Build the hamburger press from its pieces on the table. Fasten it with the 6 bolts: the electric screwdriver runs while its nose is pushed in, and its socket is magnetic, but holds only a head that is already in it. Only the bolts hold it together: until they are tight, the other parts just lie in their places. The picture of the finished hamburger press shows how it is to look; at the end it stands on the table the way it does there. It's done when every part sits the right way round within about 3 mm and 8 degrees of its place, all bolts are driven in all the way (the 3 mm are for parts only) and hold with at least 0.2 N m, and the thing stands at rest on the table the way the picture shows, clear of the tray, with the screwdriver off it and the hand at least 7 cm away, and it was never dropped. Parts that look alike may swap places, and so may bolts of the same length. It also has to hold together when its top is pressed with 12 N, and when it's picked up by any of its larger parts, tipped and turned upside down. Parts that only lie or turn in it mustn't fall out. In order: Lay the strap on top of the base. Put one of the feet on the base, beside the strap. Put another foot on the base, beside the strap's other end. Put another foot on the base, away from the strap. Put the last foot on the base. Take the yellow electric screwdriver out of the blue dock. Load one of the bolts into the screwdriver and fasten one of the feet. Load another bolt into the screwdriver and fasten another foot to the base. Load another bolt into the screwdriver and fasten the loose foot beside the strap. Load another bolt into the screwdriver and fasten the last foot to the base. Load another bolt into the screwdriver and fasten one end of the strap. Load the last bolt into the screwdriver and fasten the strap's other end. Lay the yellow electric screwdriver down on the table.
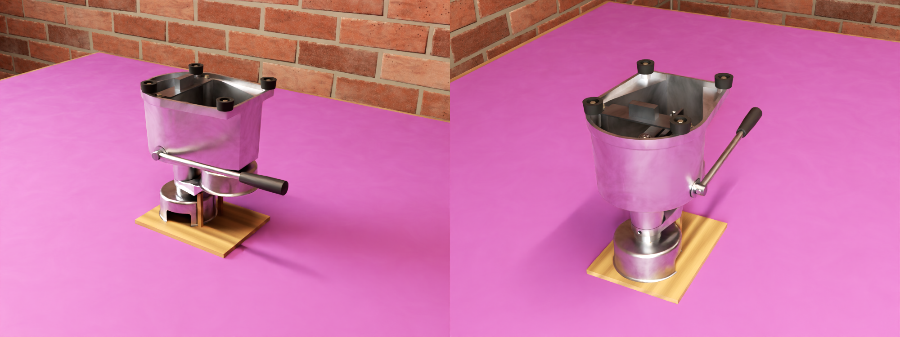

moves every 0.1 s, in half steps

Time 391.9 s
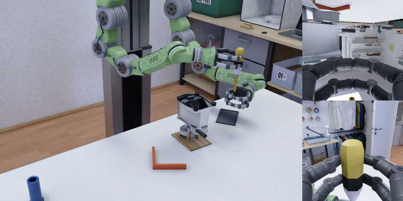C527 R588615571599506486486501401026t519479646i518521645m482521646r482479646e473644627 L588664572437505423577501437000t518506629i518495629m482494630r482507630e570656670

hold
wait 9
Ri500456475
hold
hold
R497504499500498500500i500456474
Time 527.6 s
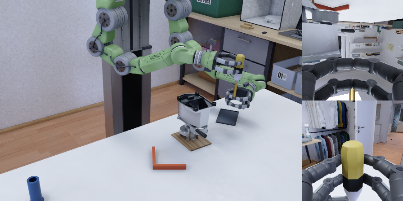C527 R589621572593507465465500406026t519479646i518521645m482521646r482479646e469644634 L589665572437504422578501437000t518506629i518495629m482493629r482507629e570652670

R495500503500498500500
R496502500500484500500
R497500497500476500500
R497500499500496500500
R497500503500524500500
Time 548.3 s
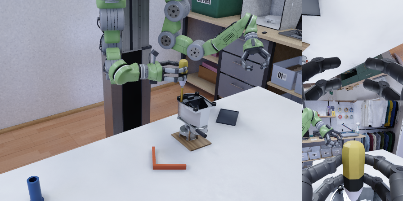C527 R531626566597506524524500403025t519480645i518522646m482522646r482480645e457648623 L624642615508572431596476486035t518525631i518475631m482475631r482525631e564643686

hold
hold
Ri500454470
Rt500531484
R498502501
R498498501
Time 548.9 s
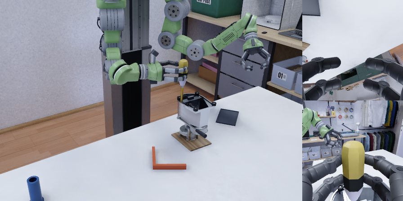C527 R531626566597506524524500403025t518480645i518521646m482521646r482480645e457648623 L624642615508572431596476486035t518525631i518475631m482475631r482525631e564643686

R498494501
R498492501
R498490501
R498486501
R497480503
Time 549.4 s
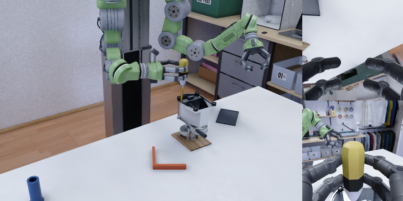C527 R531624566597506524524501403025t518480645i518521646m482521646r482479645e457647622 L624642614507572431596476486035t518525631i518475631m482475631r482525631e564643686

R497484503
R499488503
R498488501
R498486501
R498486501
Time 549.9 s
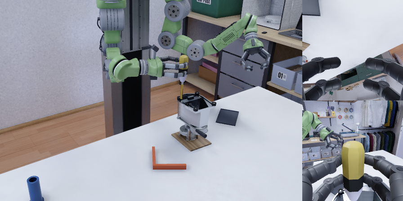C527 R531621566597506524524501403025t518480645i518521646m482521646r482479645e457646621 L624642615508572431596476486035t518525631i518475631m482475631r482525631e564643686

R497486503
R497486503
R497486503r500543475
R498488501
R498488501
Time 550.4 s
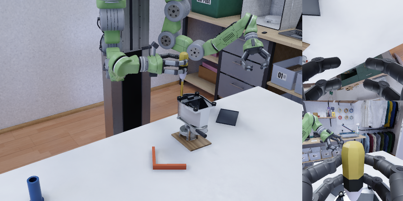C527 R531618566597506524524500403025t518480645i518521646m482521646r482479645e457645621 L624642615508572431596476486035t518525631i518475631m482475631r482525631e564643686

R499488503
R499486503
R499486503
hold
R499494503
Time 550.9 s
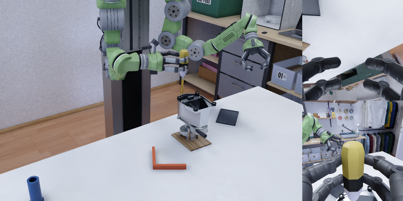C527 R531615566597506524524501403025t518480645i518521646m482521646r482479645e458645620 L624642615508572431596476486035t518525631i518475631m482475631r482525631e564643686

hold
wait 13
Rt500531485
hold
hold
Rt500532484
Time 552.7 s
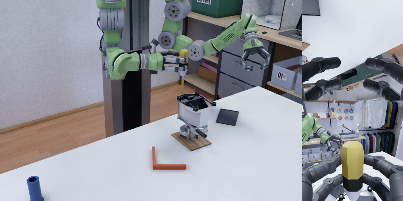C527 R531615566597506524524501403025t518479646i518521645m482521646r482479646e458644620 L624642615508572431596476486035t518525631i518475631m482475631r482525631e564643686

hold
Ri500456472r500544474
hold
hold
hold
hold
hold
hold
hold
hold
hold
hold
hold
Rm500454470
hold
hold
hold
hold
hold
hold
hold
hold
hold
Rr499544474
Rr499544474
Rr499544474
Rr499544474
Rm499454470r499544474
Ri499456472m499454470
Ri499456472m499454470
Ri499456472m499454470
Ri499456472m499454470
Ri499456472m499454470
Ri499456472m499454470
Ri499456472m499454470r499544473
Rt501532483i499456472m499454470r499544473
Ri499456472m499454470r499544473
Ri499456472m499454470r499544473
Rt500532483m499454470r499544473
Rm499454470r499544473
Rm499454470
Rm499454470
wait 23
R490496498498500505500
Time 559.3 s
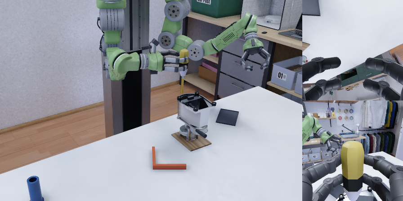C527 R531615566597506524524501403025t519479646i518521645m482520646r482479646e458644620 L624642615508572431596476486035t518525631i518475631m482475631r482525631e564643686

R479496492496502511500
R463500482491506519500
R448510473487510530500
R440524466485514540500e491484476
R439542462484516547500 Le498496501
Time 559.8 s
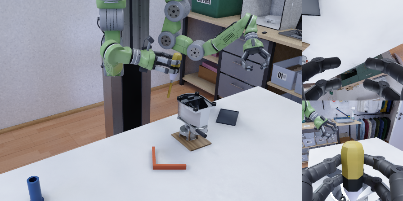C527 R521618560594529516518497402025t519479646i518521645m482520646r482479646e456641616 L624642615508572430596476486035t518525631i518475631m482475631r482525631e564643686

R446562463487516548500r500545473e497490488
R456576467489514547500
R465592472492512545500
R467590476493508543500
R464594479495506542500
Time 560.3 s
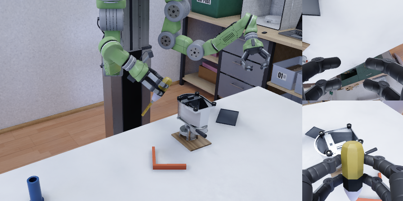C527 R509640551576565502509493401025t519479646i518521645m482520646r482479646e456640615 L624642615508572431596476486035t518525631i518475631m482475631r482525631e564643686

R462592480496504544500
R459588477497504546500
R454584473497504546500e512500492
R450584468498504547500i500456473e511494490
R448582469500504548500t499532483
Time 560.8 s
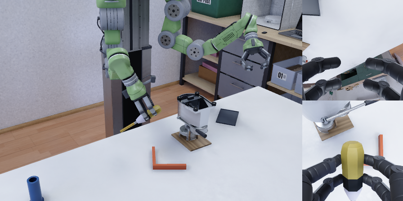C527 R497665543544590499508495400025t519479646i518521645m482520646r482479646e458642614 L624642615508572431596476486035t518525631i518475631m482475631r482525631e563642686

R447580472501504550500e517502484
R446580474500504553500
R452578482501504550500
R462574489500502544500
R475566494499500531500
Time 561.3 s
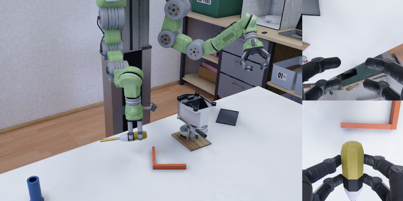C527 R484687537502600500507500400025t518479646i518521645m482521646r482479646e463645609 L624642615508572431596476486035t518525631i518475631m482475631r482525631e563642686

R486560498498500519500
R492552502498500510500
R496544502
R499530503
R501520502
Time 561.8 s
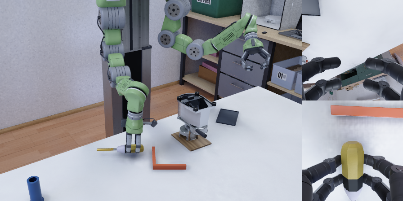C527 R481701537492600500507501400025t518479646i518521645m482521646r482479646e464651610 L624642615508572431596476486035t518525631i518475631m482475631r482525631e563642686

R499508503
hold
hold
hold
hold
R500498500
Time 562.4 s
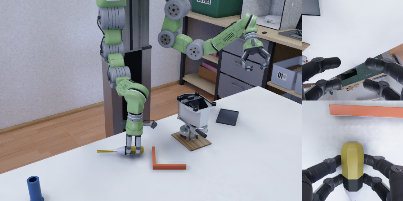C527 R481702537493600500507500400025t518479646i518521645m482521646r482479646e463652611 L624642615508572431596476486035t518525631i518475631m482475631r482525631e563642686

R500500500
R499502503
R499504503
R499506503
R501506502
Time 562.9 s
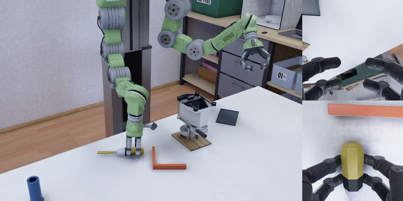C527 R482704537493600500507500400025t518479646i518521645m482521646r482479646e463653611 L624642615508572431596476486035t518525631i518475631m482475631r482525631e563642686

R499504503
R499506503
R498496501
hold
hold
